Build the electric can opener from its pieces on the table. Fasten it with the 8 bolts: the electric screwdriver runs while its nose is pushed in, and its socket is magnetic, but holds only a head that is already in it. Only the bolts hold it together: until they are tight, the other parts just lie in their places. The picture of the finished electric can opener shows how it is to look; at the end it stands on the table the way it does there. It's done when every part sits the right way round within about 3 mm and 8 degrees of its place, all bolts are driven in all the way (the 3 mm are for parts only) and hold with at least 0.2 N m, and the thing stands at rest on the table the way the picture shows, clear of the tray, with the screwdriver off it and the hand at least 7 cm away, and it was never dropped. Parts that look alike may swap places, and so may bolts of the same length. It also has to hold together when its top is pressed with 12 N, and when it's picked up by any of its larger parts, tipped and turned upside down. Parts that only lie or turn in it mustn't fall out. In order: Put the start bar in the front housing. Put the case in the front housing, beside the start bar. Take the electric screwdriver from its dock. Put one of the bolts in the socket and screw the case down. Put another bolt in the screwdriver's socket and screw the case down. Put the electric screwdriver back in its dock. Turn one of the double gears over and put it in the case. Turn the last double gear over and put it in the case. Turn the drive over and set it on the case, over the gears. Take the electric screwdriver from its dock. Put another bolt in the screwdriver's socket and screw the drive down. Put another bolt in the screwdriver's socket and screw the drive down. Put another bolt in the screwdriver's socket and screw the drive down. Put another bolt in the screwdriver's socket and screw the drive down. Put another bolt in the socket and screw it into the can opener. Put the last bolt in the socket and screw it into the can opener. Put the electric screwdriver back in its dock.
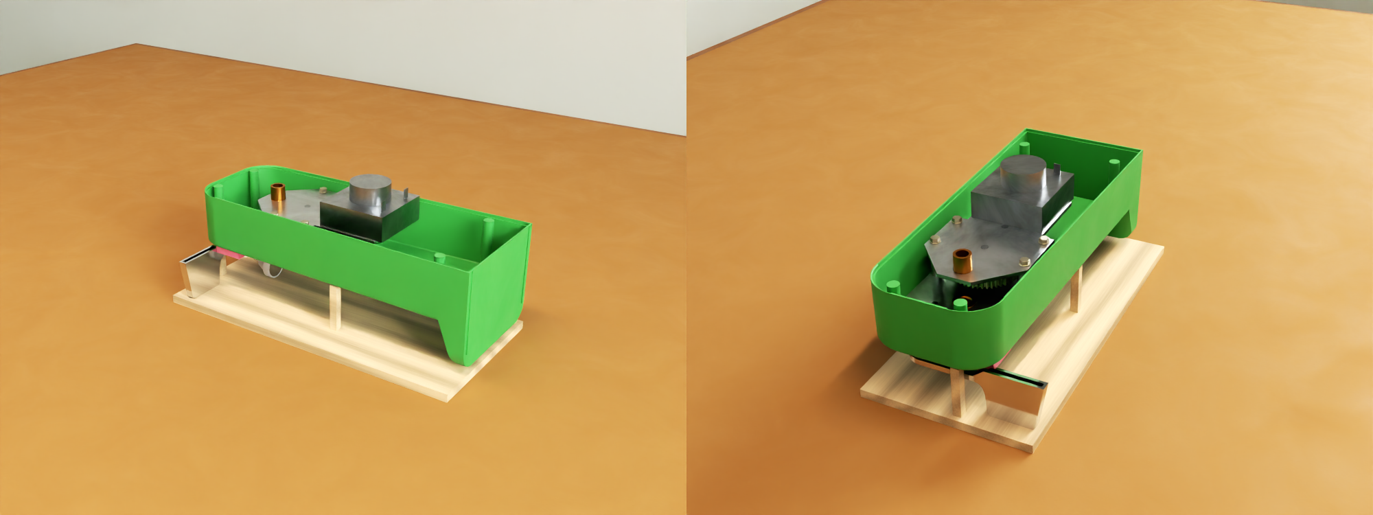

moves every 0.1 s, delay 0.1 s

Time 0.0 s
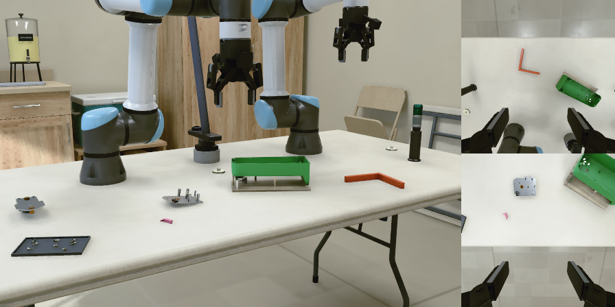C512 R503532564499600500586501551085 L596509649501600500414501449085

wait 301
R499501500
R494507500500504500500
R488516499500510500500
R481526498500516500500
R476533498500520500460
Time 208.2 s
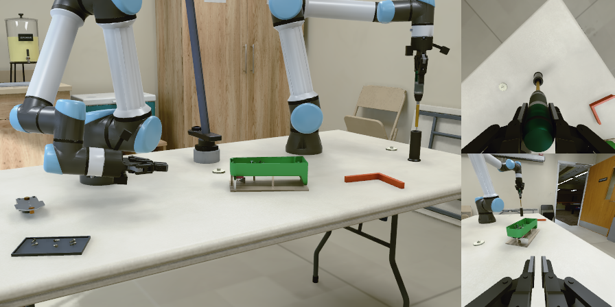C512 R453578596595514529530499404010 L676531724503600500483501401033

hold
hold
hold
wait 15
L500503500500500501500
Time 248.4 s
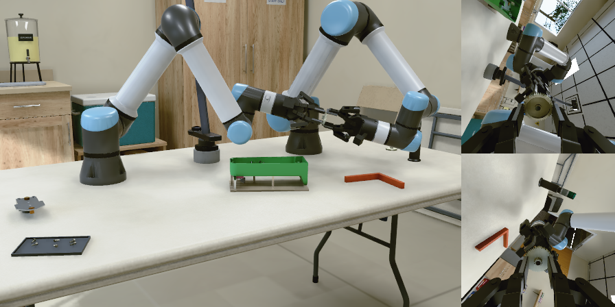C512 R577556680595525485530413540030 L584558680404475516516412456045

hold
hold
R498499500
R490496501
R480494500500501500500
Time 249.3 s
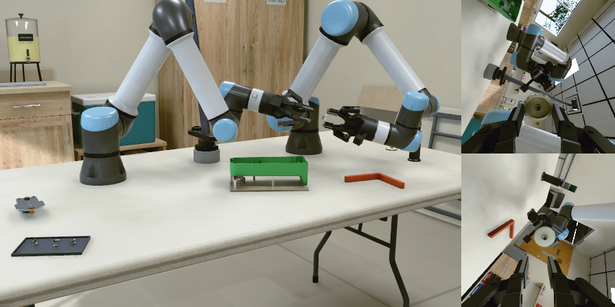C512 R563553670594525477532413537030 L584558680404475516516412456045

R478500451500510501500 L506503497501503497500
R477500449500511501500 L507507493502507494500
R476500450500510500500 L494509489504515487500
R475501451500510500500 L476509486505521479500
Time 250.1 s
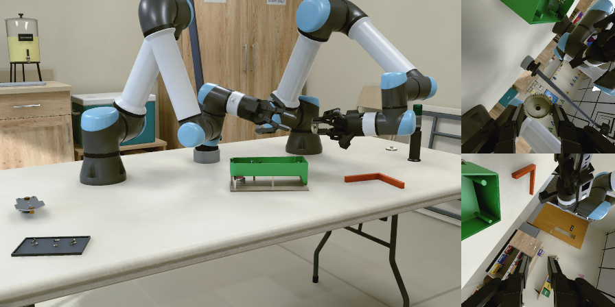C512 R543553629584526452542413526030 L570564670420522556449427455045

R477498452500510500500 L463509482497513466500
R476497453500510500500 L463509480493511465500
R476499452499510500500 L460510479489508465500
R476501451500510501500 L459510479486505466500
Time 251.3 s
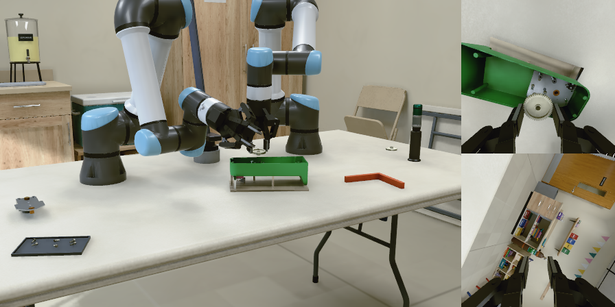C512 R512553566556525421549413507030 L521577642502600504407503465045

R478501456500510500500 L497513499
R480502460500509500500
R484502469500507500500
R489500479500505500500
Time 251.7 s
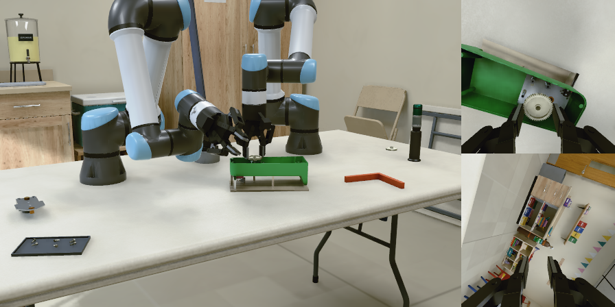C512 R503554548546526415549413500030 L520580642501600500407501463045

R495500490
R498500497
hold
hold
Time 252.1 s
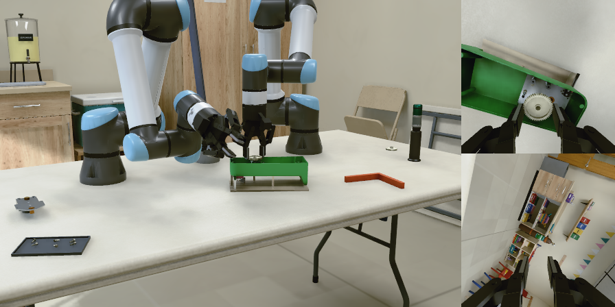C512 R502554546544526414549413499030 L520580642501600500407501463045

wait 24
L500501500
L500502500500498500500
L500503500500497500500
L500504500500498500500
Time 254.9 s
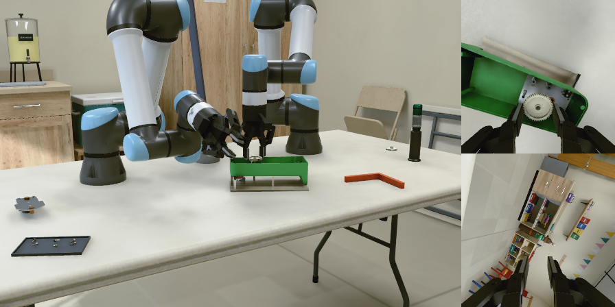C512 R502554546544526414549413499030 L520581642501600500408501461045

L500504500
hold
L500501500
hold
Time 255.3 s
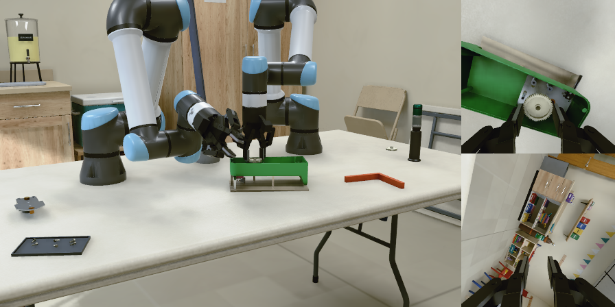C512 R502554546544526414549413499030 L520582642501600500408501461045

L500502501
hold
L499502500
hold
L499502499
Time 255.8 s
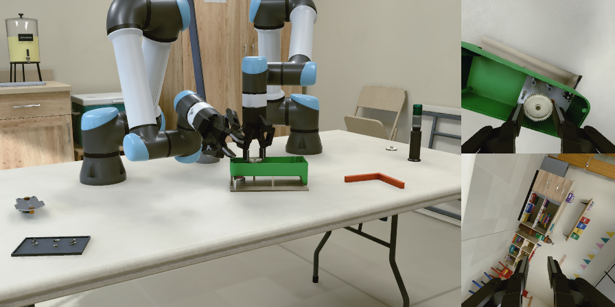C512 R502554546544526414549413499030 L520582642501600500408501461045

L501500499
hold
L501500500
L501500501
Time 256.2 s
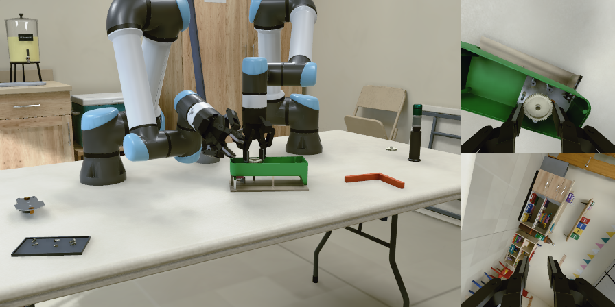C512 R502554546544526414549413499030 L520583642500600500408500461045

hold
L500501501
L500503501
L500504500
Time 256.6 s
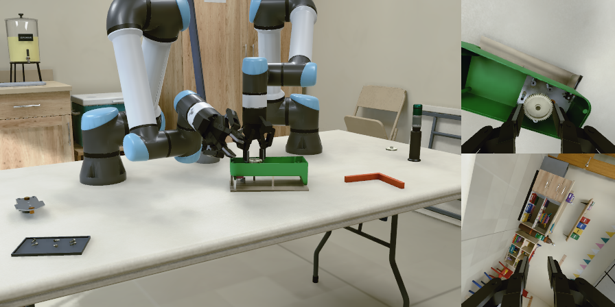C512 R502554546544526414549413499030 L520583642501600500408501461045

L501504500
L501503501
L500502501
L499502501
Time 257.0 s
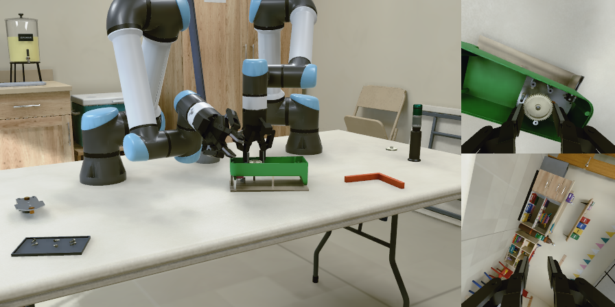C512 R502554546544526414549413499030 L520584642501600500408500461045

L499502500
hold
L500502499
L501501499
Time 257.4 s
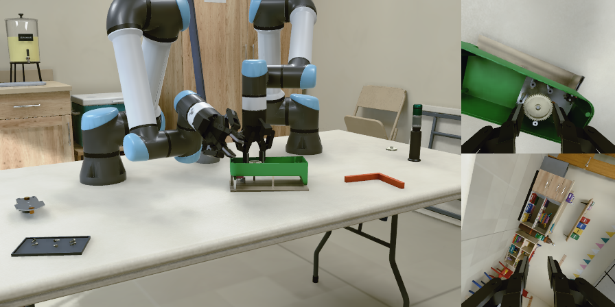C512 R502554546544526414549413499030 L520584642501600500408501461045

L501501500
L501501500
L501502501
hold
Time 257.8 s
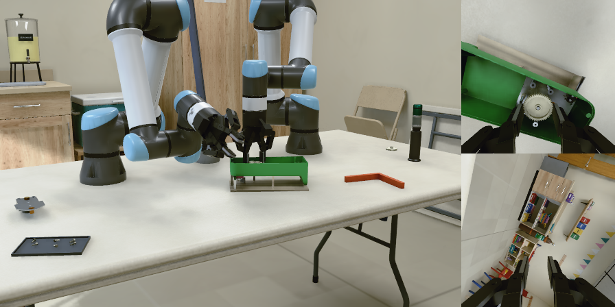C512 R502554546544526414549413499030 L520585642500600500408500461045

L500503501
L500505500
L500506500
L500505500
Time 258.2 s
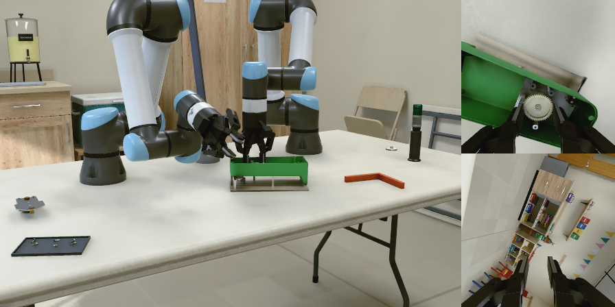C512 R502554546544526414549413499030 L520587642501600500408501461045

L500503500
L500502500
L499501500
hold
L498501500
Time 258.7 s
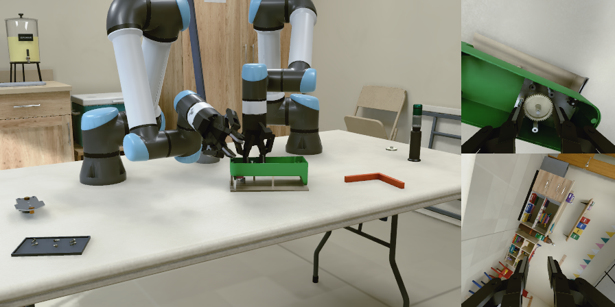C512 R502554546544526414549413499030 L520587642501600500408501461045

hold
hold
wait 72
L500501500500500500515
L500501500500500500508
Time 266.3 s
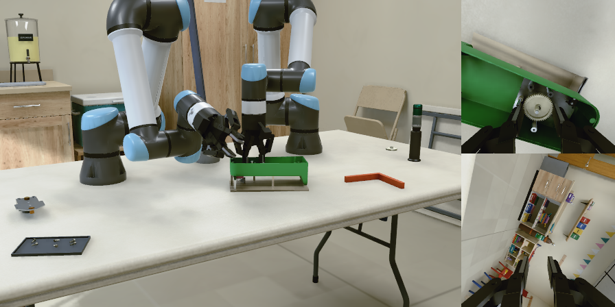C512 R502554546544526414549413499030 L519587642501600500408501461045

hold
hold
hold
hold
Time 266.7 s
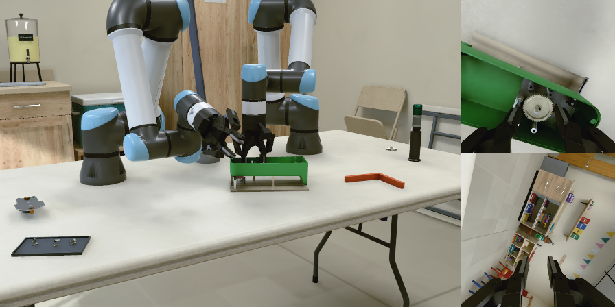C512 R502554546544526414549413499030 L519588642501600500408501461053

L500497500
L499492501
L500485500
L501479500
L507476503501498500500
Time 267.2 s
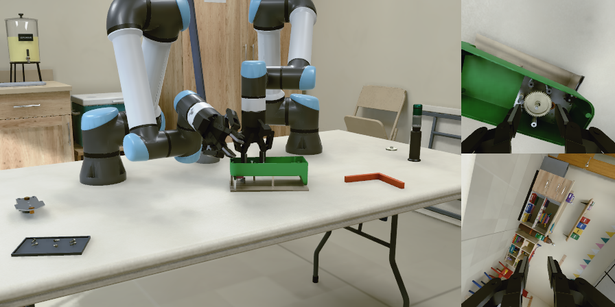C512 R502554546544526414549413499030 L519583642501600500408501461053

L520478512500494500500
L534485521500490500500
L542491527500488500500
R500500500 L545494529501487500500
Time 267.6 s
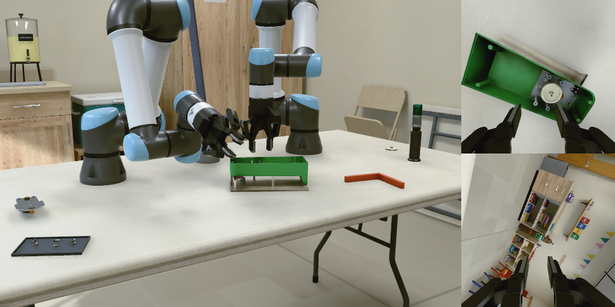C512 R502554546544526414549413499030 L530575649500600500413500451053

L545494529501487500500
L544495528501487499500
L545495528501487499500
L545495528501487499500
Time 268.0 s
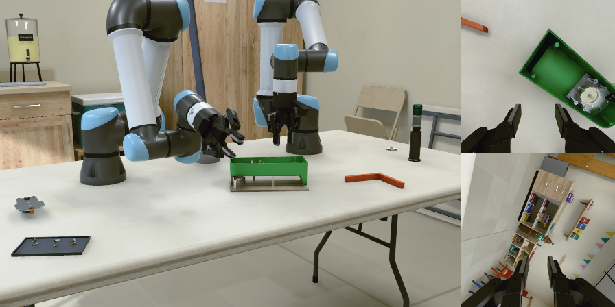C512 R502554546544526414549413499030 L549572662500600500424500435053

L545495529500487499500
L546495529500487499473
L547496529501487499500
L547496528501487499500
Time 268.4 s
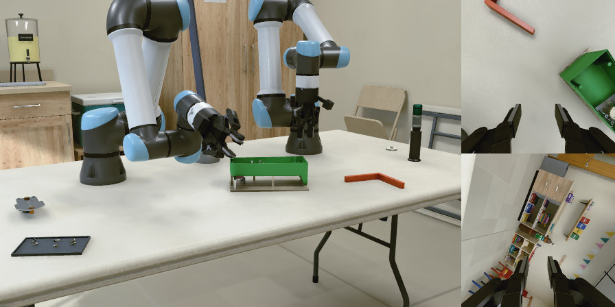C512 R502554546544526414549413499030 L569570674500600499438499422033

L546496529501487499500
L545497531501487499500
L544500532501487499500
L543503534501486499500
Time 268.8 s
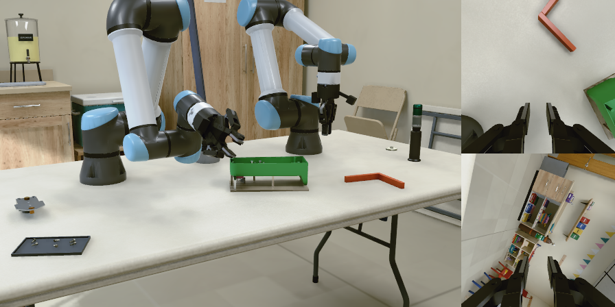C512 R502554546544526414549413499030 L589569688500600499455499411026

L541504535501486499500
L540505536501487499500
L540507536501487499500
L539508537502487499500
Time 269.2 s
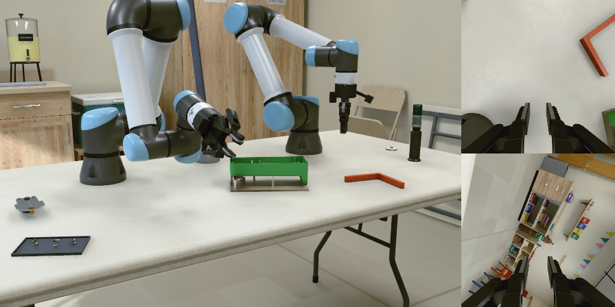C512 R502554546544526414549413499030 L606571703500600499473499404026

L539509539502487499500
L538509540501487499500
L537510540501487499500
L537511541501486499500
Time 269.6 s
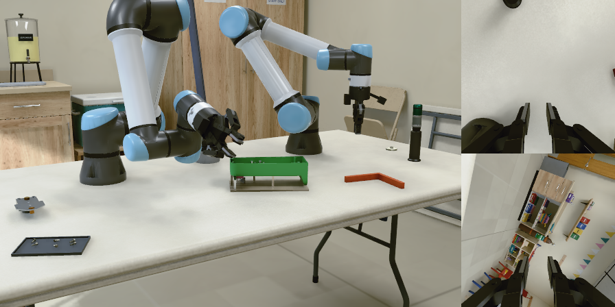C512 R502554546544526414549413499030 L623575720500600500493500400026

L536511541501486499500
L537511541501487499500
L537511541501487499500
L537511540501487499500
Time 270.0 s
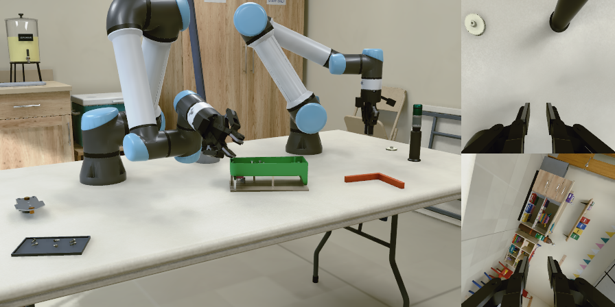C512 R502554546544526414549413499030 L638580738500600500513500401026

L536510539501487499500
L535510540501487499500
L536511540501487499500
L537511539501487499500
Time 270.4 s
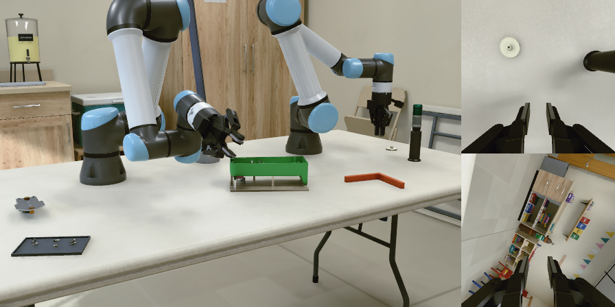C512 R502554546544526414549413499030 L653584756500600500532500405026

L535511537501488500500
L531509533501490499500
L523507524501492499500
L515504515501494499500
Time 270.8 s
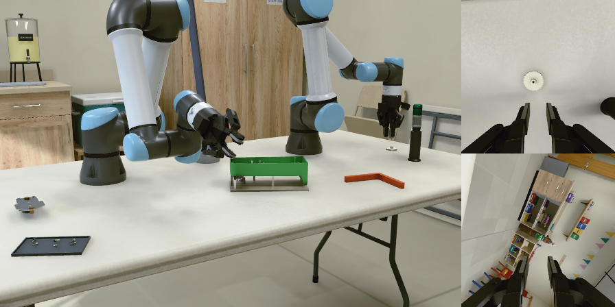C512 R502554546544526414549413499030 L667588770499600500547501412026

L507502507
hold
hold
hold
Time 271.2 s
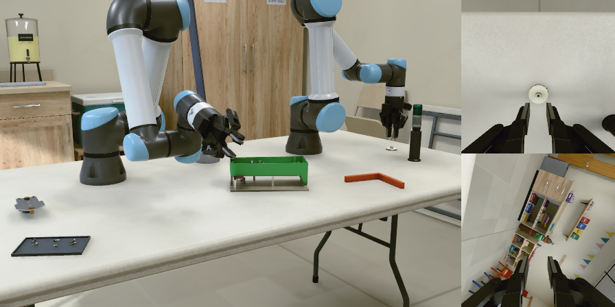C512 R502554546544526414549413499030 L669589773500600501551501414026

L501500500
R500500500
hold
hold
hold
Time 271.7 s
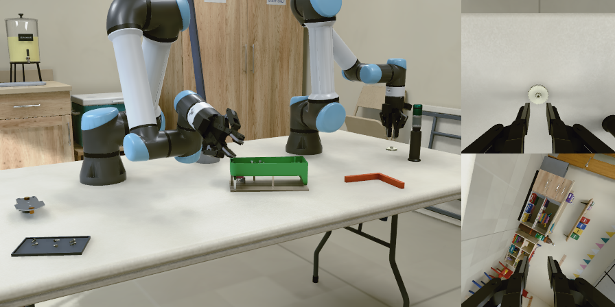C512 R502554546544526414549413499030 L670589773500600501551501414026

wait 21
L500502500
L500509500
L501516500
L501519500
L501518501
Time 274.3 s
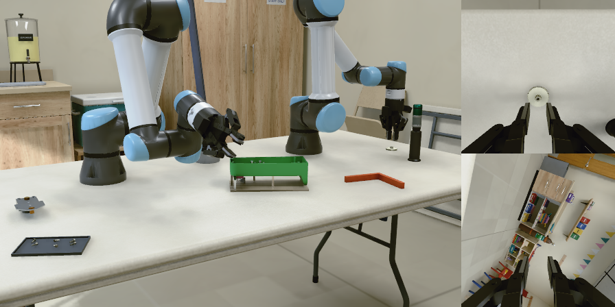C512 R502554546544526414549413499030 L670594773500600501551501414026

L500515501
L500512500
hold
L500501500500500500474
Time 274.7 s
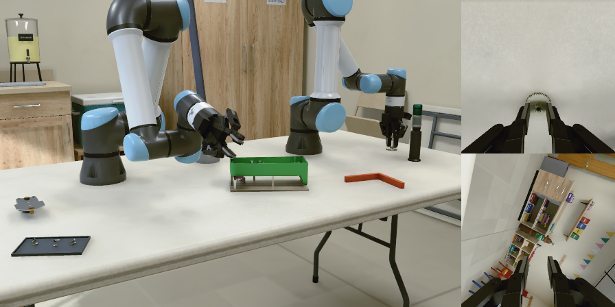C512 R502554546544526414549413499030 L670600773500600501551501414026

hold
L500500500
hold
hold
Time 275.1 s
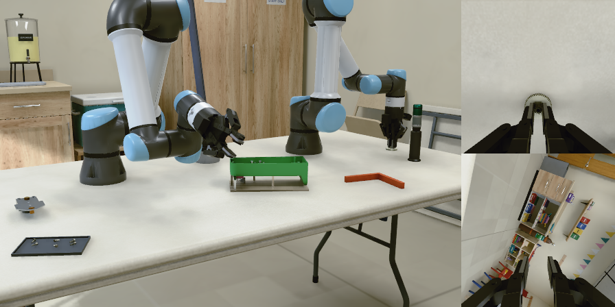C512 R502554546544526414549413499030 L670600773500600501551501414012

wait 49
L500497499
L499487498
L495477494498500502500
L486472484494501507500
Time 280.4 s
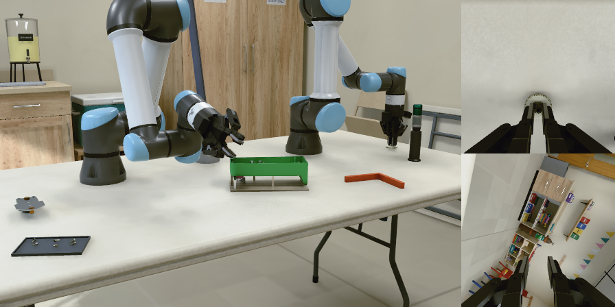C512 R502554546544526414549413499030 L669594772499600500551500414012

R502499503500499500500 L477471474491502512500
R506499512500497500500 L471472467489501516500
R512499523500494500500 L469474464488501518500
R518499534500490501500 L469475464489501520500
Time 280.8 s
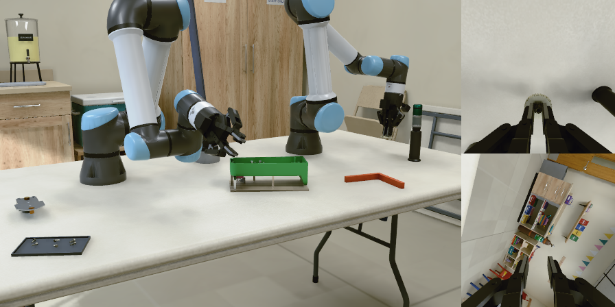C512 R505553551548526416549413501030 L658583759480597486549498413012

R522499542501487501528 L468474463491500521500
R523498547501486500500 L468474462492500522500
R522498548501486500500 L469475463493500522500
R522499549501486500500 L469475464495499523500
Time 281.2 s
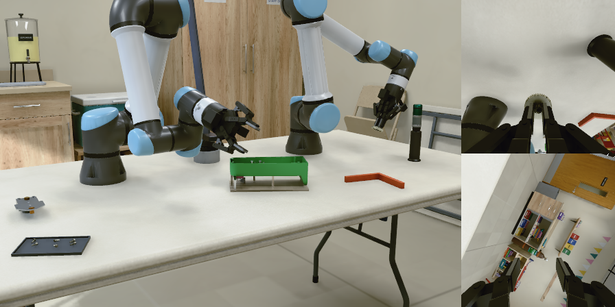C512 R514553571563527427549413510058 L644572743453585477549503413012

R522499549501486500500 L468474464497499523500
R523499548501485501500 L468475464498500523500
R522500547501485501500 L468476464500500523500
R522500547501485500500 L468477463502499524500
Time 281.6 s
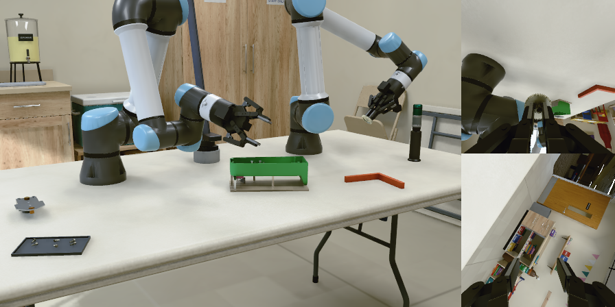C512 R523552592576528442547414519058 L630561727428565475546517413012

R523501548501485500500 L468477463504499524500
R524502548501485500500 L468477464506500524500
R525502548501486500500 L468478463507500523500
R524501548501485500500 L467480462509500524500
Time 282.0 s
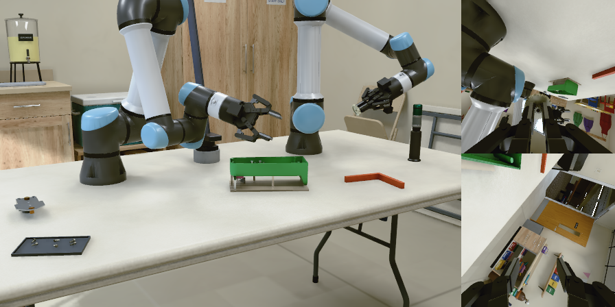C512 R534553613587529459542413528058 L616551711411540480536539415012

R523499548501485500500 L467484461511500524500
R524498549501485500500 L465489460514501524500
R523499548501486500500 L466495461516502524500
R523500549501485500500 L466502461518502523500
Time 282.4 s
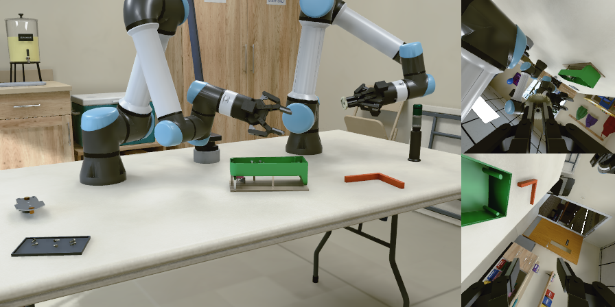C512 R544552634593529478535413535058 L601546694401511489516565425012

R523499549500485500500 L468509461520502522500
R523499548501485500500 L470515461521503520500
R523499546501486500500 L472519462521503518500
R524501541501488500500 L474522466520503516500
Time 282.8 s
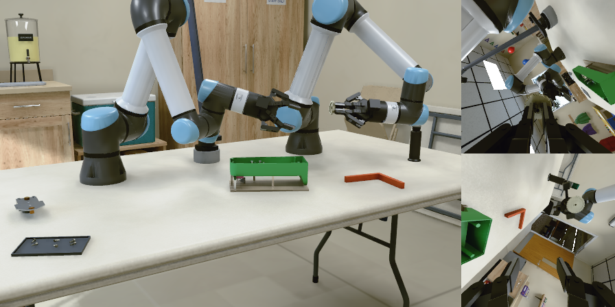C512 R554552655596530498528413541058 L588551677401485494490585448012

R524502533501490500500 L477522471518503513500
R521504519500494500500 L483518479514503509500
R517505509500497500500 L489512486510502506500
R509503502 L495506493
